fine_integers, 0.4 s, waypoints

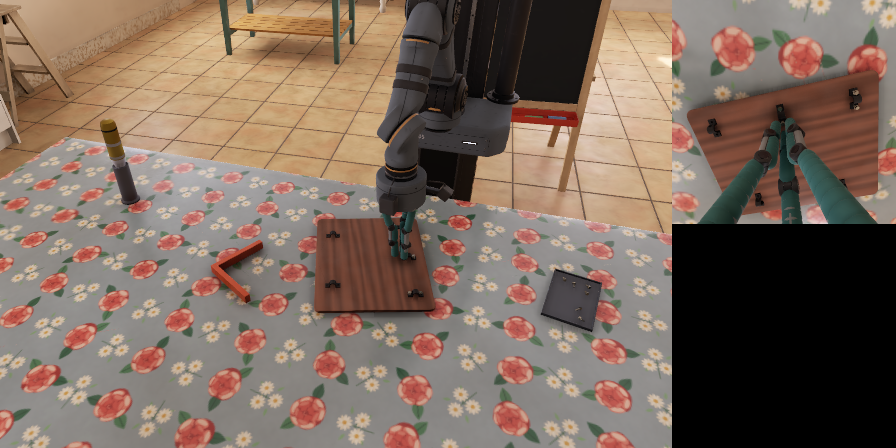R 528 9 33, -1 6 -100, 66 75 4, 10. Base. Camera 1396 147 766, -76 -25 -60, -31 95 -1
52778,853,3258,-11070,-29093,-811,958,0,0,0

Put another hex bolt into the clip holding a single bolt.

52778,854,2858,-11078,-29087,-802,751,0,-8,1
